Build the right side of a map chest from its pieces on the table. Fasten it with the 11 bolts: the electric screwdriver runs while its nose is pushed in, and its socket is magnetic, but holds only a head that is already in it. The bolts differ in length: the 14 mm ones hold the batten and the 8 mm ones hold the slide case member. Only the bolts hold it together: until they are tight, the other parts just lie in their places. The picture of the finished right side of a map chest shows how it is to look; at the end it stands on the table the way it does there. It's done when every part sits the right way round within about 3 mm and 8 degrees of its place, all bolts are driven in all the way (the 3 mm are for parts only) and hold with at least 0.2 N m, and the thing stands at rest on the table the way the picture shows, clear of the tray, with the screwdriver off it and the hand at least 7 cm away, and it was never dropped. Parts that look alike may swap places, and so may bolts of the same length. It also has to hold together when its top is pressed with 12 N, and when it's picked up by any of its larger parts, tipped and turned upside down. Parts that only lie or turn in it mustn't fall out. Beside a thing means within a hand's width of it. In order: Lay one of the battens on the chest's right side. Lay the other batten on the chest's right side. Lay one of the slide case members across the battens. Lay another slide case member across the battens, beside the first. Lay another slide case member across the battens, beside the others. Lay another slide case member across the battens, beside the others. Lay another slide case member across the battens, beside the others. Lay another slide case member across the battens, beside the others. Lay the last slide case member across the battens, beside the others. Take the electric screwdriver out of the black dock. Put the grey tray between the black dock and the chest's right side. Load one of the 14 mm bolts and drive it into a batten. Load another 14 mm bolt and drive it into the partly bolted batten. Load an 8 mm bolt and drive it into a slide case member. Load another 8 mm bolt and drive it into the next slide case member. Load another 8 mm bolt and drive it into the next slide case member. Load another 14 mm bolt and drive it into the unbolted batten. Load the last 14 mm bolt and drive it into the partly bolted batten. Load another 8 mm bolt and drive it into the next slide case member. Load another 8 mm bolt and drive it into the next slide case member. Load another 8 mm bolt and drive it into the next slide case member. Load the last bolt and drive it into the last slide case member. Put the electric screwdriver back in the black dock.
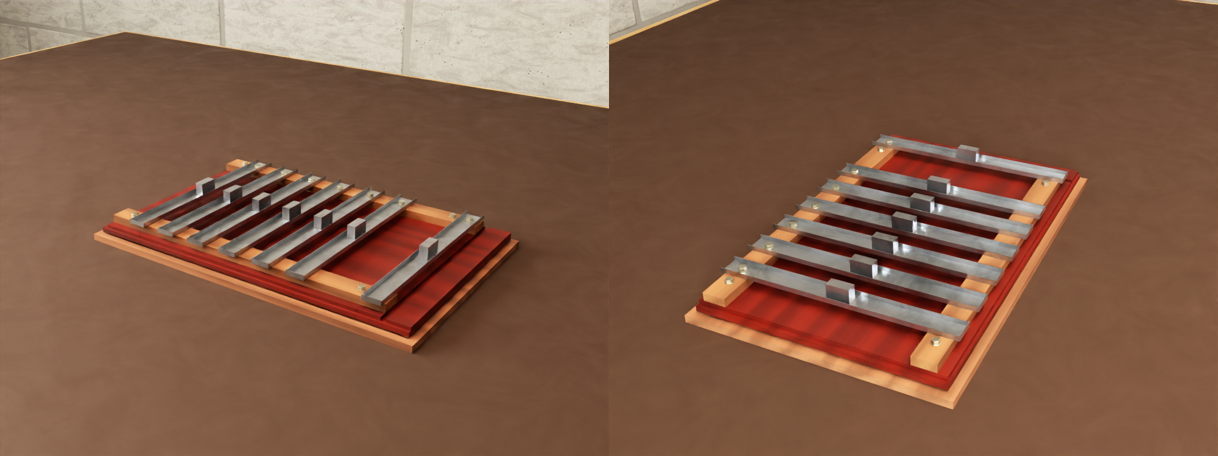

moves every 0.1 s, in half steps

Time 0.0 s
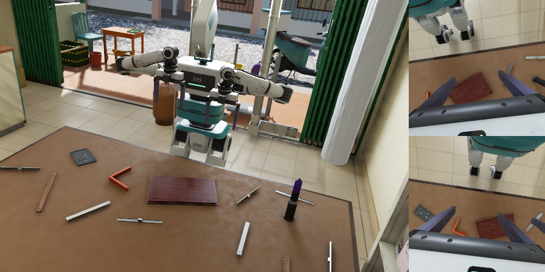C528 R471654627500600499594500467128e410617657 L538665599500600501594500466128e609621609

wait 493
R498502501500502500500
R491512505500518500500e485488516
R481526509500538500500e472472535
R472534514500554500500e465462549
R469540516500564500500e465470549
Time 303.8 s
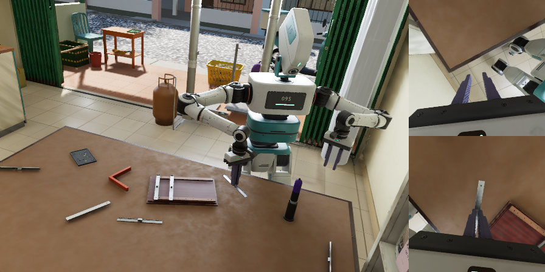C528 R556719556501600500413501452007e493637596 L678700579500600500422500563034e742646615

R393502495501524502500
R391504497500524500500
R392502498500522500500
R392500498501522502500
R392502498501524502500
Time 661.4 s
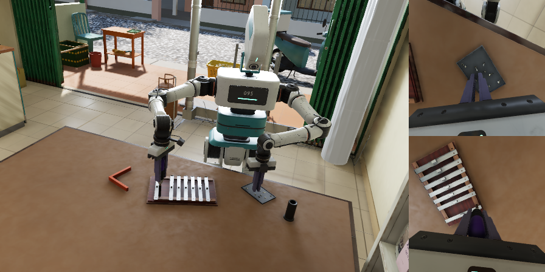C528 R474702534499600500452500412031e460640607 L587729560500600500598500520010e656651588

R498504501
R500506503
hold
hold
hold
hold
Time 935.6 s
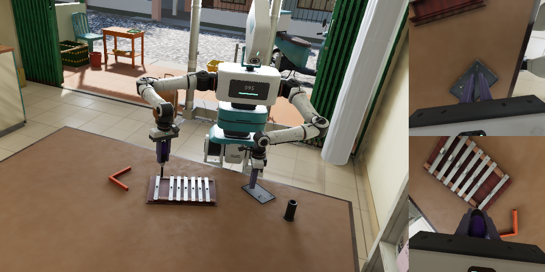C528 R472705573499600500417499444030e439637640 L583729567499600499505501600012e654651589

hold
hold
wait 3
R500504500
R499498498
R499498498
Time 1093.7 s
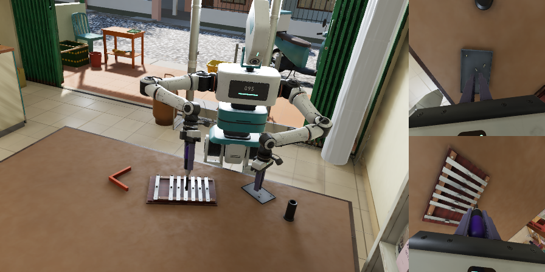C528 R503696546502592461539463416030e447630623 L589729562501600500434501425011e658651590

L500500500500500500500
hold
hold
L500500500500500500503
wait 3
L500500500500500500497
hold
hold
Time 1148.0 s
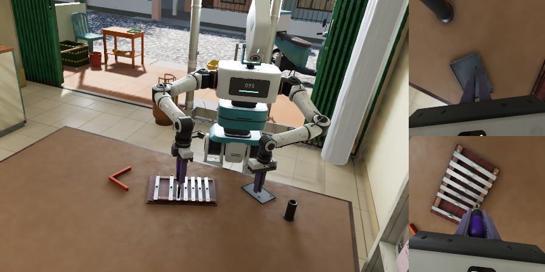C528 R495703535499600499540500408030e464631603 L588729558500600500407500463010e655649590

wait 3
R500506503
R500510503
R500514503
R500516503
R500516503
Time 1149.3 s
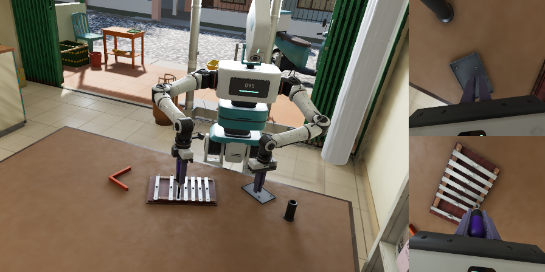C528 R495705535499600498539499408030e464632603 L589729558500600500407500463010e655649590

hold
hold
hold
hold
hold
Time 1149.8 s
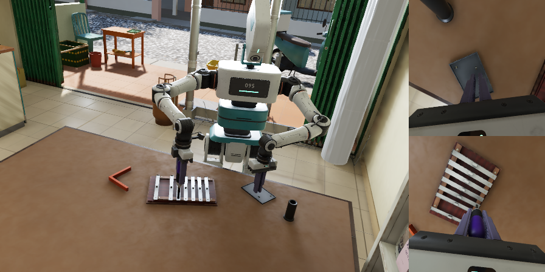C528 R495705535499600498539499408030e464632603 L589729558500600500407500463010e655649590

hold
hold
R503512503
hold
hold
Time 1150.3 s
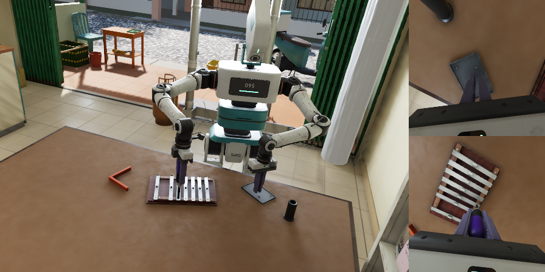C528 R495705535499600499539499408030e464632603 L588729558500600500407500463010e655649590

hold
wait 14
R500506503
R500498500
R499496498
R500498497
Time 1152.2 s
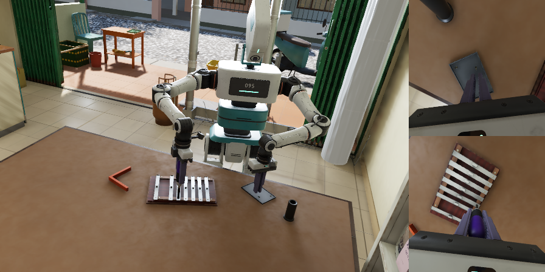C528 R495704535500600500539500408030e464632603 L588729558500600500407500463010e655649590

R500498506492500499500
R497500518476500500500
R497500527466500498500
R497502530465500496500
R498504528466500498500
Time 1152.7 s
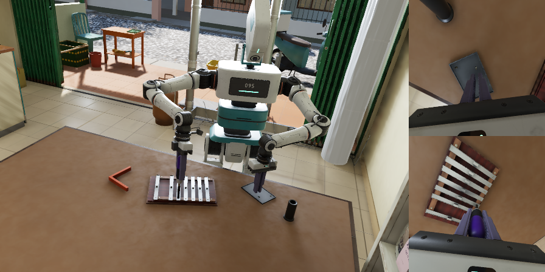C528 R494705541501597474539476411030e452632617 L588729558500600500407500463010e655649590

R498504525467500499500
R500500518477500498500
R501492510490500498500
R500482506
R498472507
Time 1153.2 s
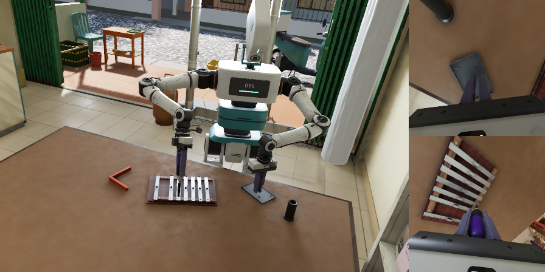C528 R494703545501592460539463416030e445633627 L589729558500600500407500463010e655649590

R498462507
R500456503
R500464500
hold
R500496500
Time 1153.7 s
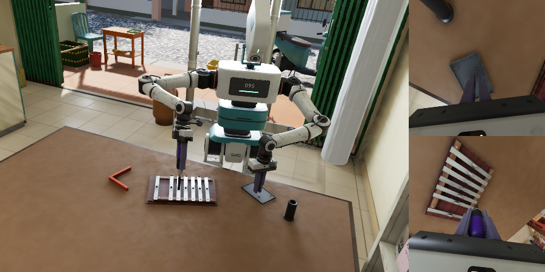C528 R494696545501592461539463416030e444630628 L588729558500600500407500463010e655649590

hold
hold
hold
hold
R500498500
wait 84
L502504493500498500500
L504508486500496500500
L504512486500496500500
L503514492
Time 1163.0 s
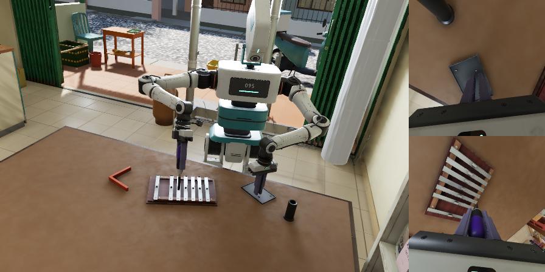C528 R494696545501592461539463416030e444630628 L589731556500600500408500461010e655650590

L503514497500498500500
L500512500
hold
L500502500
L500502500500500500497
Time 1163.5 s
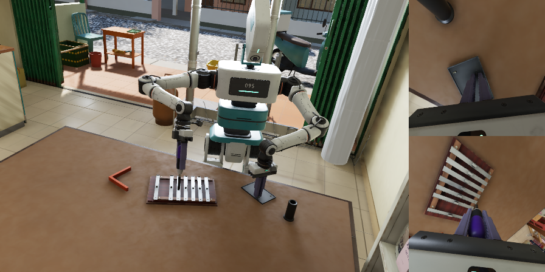C528 R494696545501592460539463416030e444630628 L589733555500600500408500461010e654651590

hold
hold
L501502502500500500497
hold
hold
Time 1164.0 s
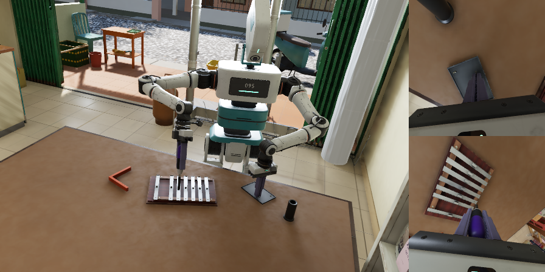C528 R494696545501592460539463416030e444630628 L589733555500600500408500461002e654651590

L500500500500500500508
hold
hold
hold
hold
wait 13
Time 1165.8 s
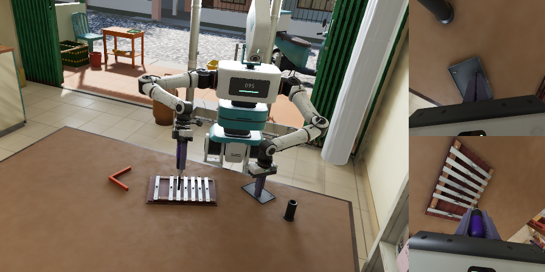C528 R494696545501592460539463416030e444630628 L589733555500600500408500461002e654651590

R503492500 L500496500500500500490
R506476500500504497500 L500478500
R515464505503512492500 L500458500498504501500
R539468514509530479500 L498448501500518506500
R561478521515546468500 L495452504499532511500
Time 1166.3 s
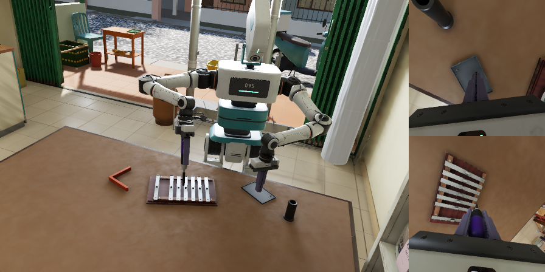C528 R498690547505593463526463411030e445629627 L589726556498600499406498466002e656648590

R568486520517554464500e513494475 L491470505499546517500
R567490519518556466500 L490486506497554521500
R568490520521554466500 L491494508494556524500
R570488519522554468500 L488494508490558525500
R570490519523556469500 L488496508488558523500
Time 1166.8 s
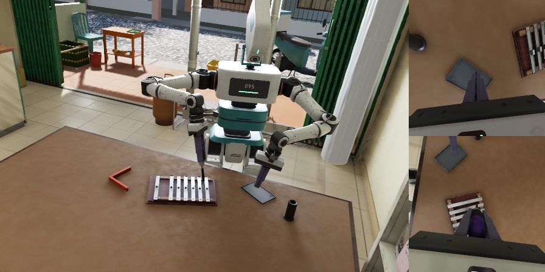C528 R519687553520595475462485409030e449629619 L586721557476597500405477521002e666648593

R570490519525556471500 L488496508486556523500
R571490521528554471500 L488494508483554523500
R571488521529554472500 L490494506480554523500
R569488522532554475500 L490494506477554522500e527506522
R567488522533554477500 L488492505476552524500
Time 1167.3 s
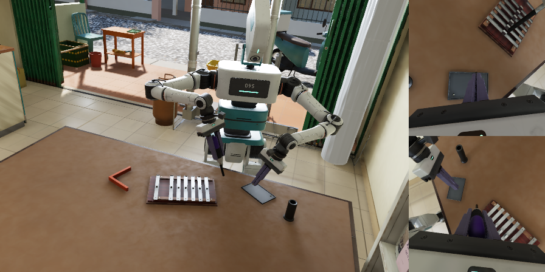C528 R539684558535593487422522441030e455630612 L583719559456590500435468569002e674651599

R564488522534554478500 L490494506473552524500
R565490523537554479500 L491496508470550523500
R571488521538554480500 L488492508470550523500
R568496518535548483500 L488492508469548522500
R556514512525532489500 L490494506466544522500
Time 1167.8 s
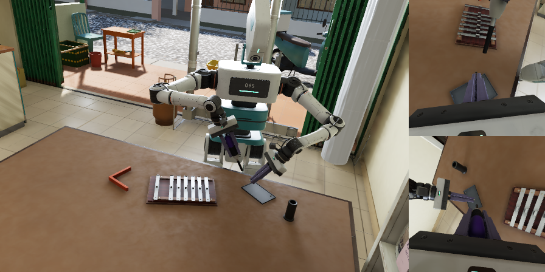C528 R557682563548588498412548494030e461632606 L579717561438578501481484597002e680655605

R542528509515518493500 L492494507467538520500
R528528505 L493494504475530517500
R514520501 L494494502481522511500
R506510500500500500500
hold
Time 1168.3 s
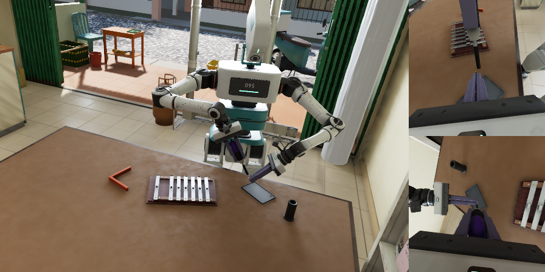C528 R563688564550587499413550501030e465636603 L578716562430571501502500600002e682658609

L500500500500500500500
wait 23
R502500496
R501504489
R501506489
R502506490
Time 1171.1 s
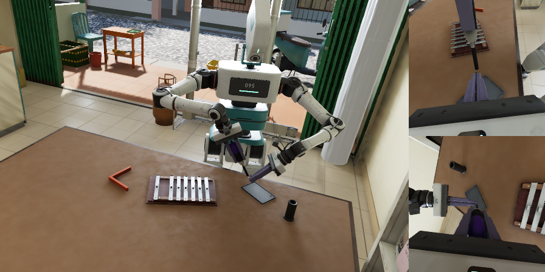C528 R563689562550587499413550501030e466636603 L578716562430571501502500600002e682658609

R505506493
R505506496
R504504499492486499500
R504502499480466499500e502498499
R503502500473456500500
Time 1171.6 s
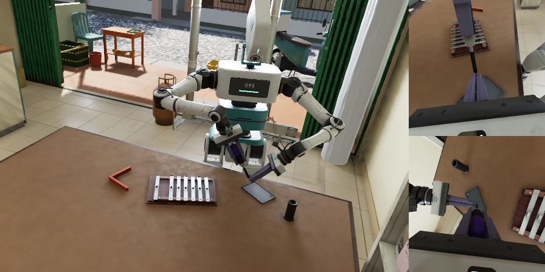C528 R564691561550587499414550487030e467637602 L578716562430571501502500600002e682658609

R498502501473454500500 L500498500
R498500504473452500500
R500500506473452500500
R505498506472454501500
R505496503473454502500
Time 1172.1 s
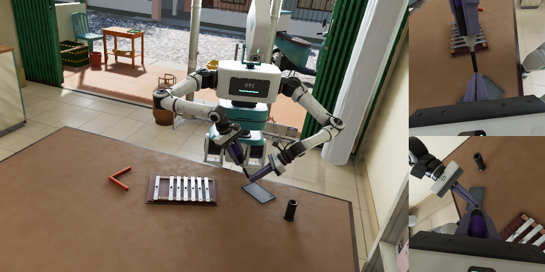C528 R564691562550586499431539439030e466638603 L578716562430572501502500600002e682658609

R506496500474452501500
R505498496473452500500
R502500496473452500500
R497502497473454500500
R497502500480468499500
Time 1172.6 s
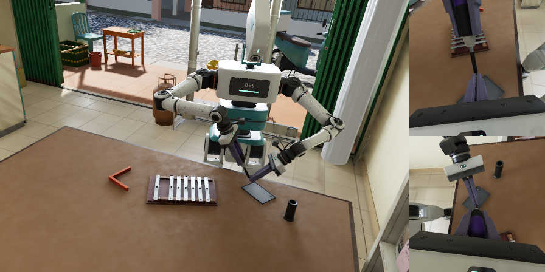C528 R565691562550587500466519408030e467639602 L578716562430572501502500600002e682658609

R500502503
R503500503511520501500
R501502502530550501500
R500502500540566500500
R499502498541572499500e499490498
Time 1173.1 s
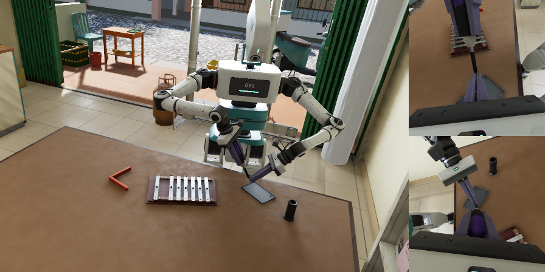C528 R564691562550587499444532423030e467639602 L578716562430572501502500600002e682658609

R499500498541572499500
R500500500540572500500
R502500499540570500500
R500500500541570499500
R500500500526542499500
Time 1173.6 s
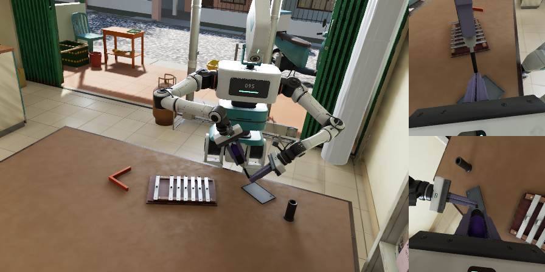C528 R564691561550586499414550491030e467637602 L578716562430572501502500600001e682658609

R501500502503504500500
R501498502493490501500
R498496501
R497496500499498498500
hold
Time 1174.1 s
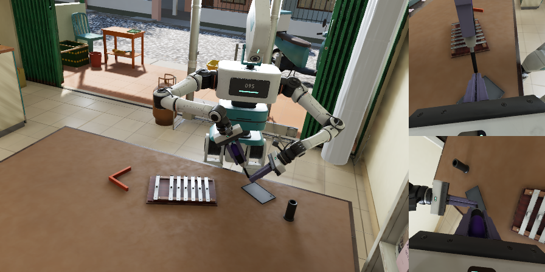C528 R564691562550586499414550491030e466637602 L578716562430571501502500600002e682658609

hold
hold
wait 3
R499498498
hold
hold
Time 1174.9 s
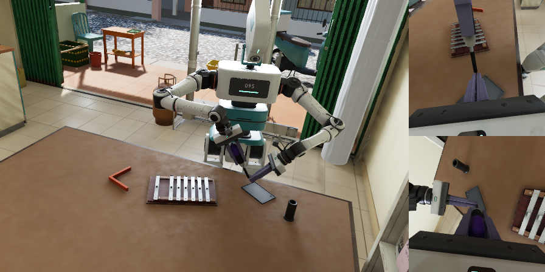C528 R564691561550586499414550491030e466637602 L578716562430571501502500600002e682658609

hold
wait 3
R498498501503504500500
R500498503508512501500
R500500503506506500500
R501502502489482499500
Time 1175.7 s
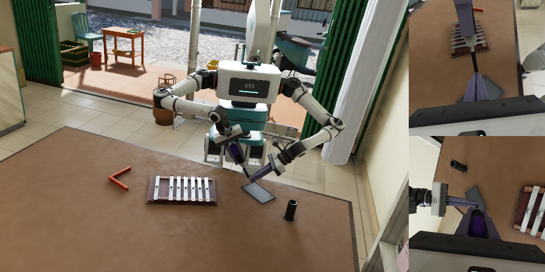C528 R564691562550587500414550494030e466637602 L578716562430571501502500600002e682658609

R503504500476462500500
R502500499473454500500
R503498497473452500500
R503498497472452501500
R504498499472454501500
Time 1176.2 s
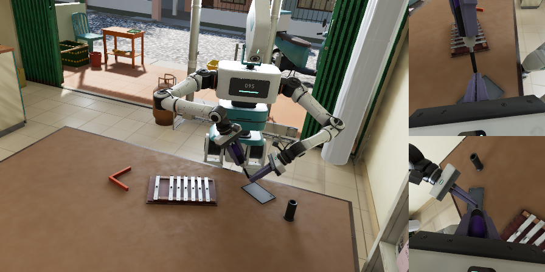C528 R564691561550587499427541446030e467638602 L578716562430572501502500600002e682658609

R505496503473454500500
R502498506473452500500
R500500506473452500500e498496501
R495502504473454500500
R497502503472454501500
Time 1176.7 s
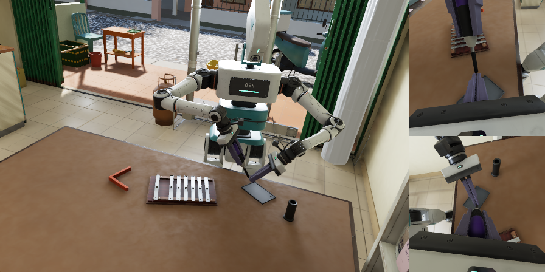C528 R564691563550586499460522411030e467638602 L578716562430572501502500600001e682658609

R500502500477462501500
R503500497490480501500
R505500496506508500500
R503500497524542500500
R499502498537564500500
